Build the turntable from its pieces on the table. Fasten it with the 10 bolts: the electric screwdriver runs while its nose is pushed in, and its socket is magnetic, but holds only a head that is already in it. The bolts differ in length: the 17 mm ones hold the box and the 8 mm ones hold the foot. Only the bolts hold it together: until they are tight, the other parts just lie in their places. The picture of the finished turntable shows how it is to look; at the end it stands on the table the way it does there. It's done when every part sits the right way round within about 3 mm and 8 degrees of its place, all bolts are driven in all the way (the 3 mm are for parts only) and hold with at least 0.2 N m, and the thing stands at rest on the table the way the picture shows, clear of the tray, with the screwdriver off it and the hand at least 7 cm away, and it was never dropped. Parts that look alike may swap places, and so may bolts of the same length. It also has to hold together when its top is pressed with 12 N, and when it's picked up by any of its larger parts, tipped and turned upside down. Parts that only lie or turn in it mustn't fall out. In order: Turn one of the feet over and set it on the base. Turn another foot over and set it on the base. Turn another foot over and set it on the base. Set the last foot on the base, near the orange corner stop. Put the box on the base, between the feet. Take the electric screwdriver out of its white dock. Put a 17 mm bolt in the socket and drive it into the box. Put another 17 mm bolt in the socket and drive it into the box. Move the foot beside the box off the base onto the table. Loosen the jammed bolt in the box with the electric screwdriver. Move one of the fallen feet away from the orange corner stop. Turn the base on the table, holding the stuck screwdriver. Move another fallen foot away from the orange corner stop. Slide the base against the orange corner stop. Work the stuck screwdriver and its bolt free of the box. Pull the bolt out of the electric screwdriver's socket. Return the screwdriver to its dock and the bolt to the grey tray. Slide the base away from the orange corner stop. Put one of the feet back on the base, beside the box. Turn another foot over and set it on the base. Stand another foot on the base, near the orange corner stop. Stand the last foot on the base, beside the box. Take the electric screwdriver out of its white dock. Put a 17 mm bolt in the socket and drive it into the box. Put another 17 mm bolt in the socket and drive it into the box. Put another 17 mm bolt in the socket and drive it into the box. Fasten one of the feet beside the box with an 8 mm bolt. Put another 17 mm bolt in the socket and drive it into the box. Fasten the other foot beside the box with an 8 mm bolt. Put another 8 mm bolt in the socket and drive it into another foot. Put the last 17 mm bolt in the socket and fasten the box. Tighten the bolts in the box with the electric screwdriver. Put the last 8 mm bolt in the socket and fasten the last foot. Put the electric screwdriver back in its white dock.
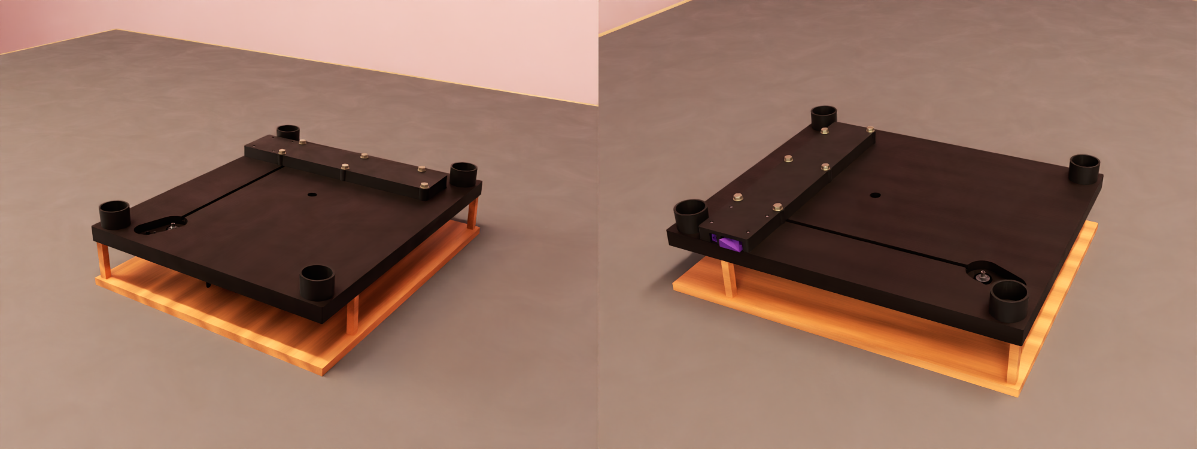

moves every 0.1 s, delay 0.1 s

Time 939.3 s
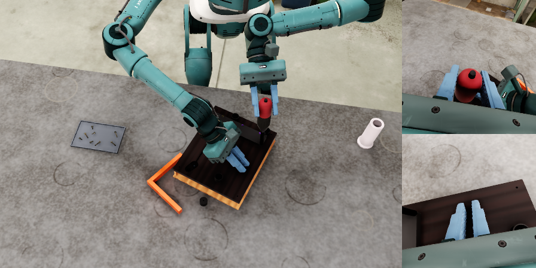C557 R532753386560571463450497414012e445702454 L543705394507550414401510497034e609677463

hold
hold
L500502496501500499500
hold
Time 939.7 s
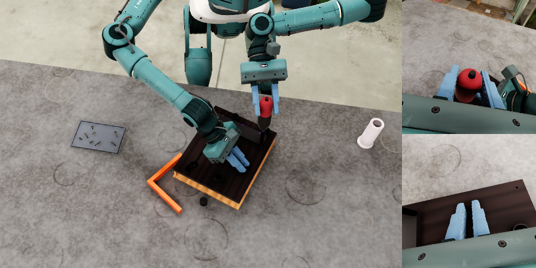C557 R532753386560571463450497414012e445702454 L543705394507549413400509497034e610677463

hold
hold
hold
hold
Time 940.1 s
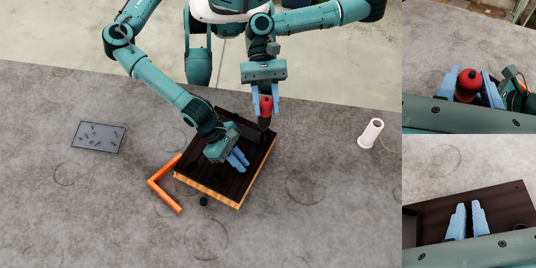C557 R532753386560571463450497414012e445702454 L543705394507549413400509497034e610677463

hold
hold
hold
hold
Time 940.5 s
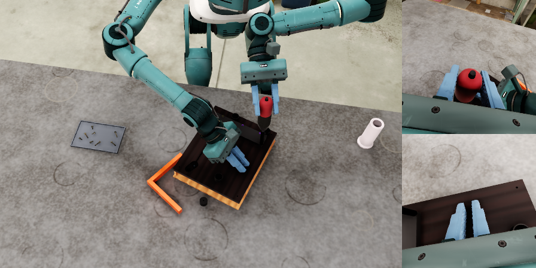C557 R532753386560571463450497414012e445702454 L543705394507549413400509497034e610677463

hold
L501502497
L501502499
L502502500500500499500
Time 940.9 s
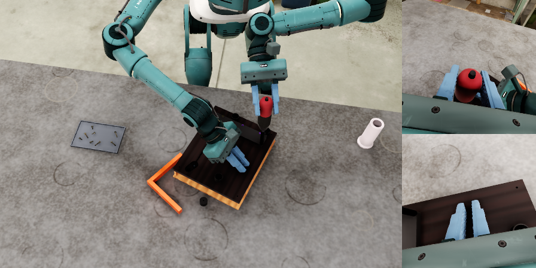C557 R532753386560571463450497414012e445702454 L543705395507549413400509497034e610677463

L502502500
L502502499
hold
hold
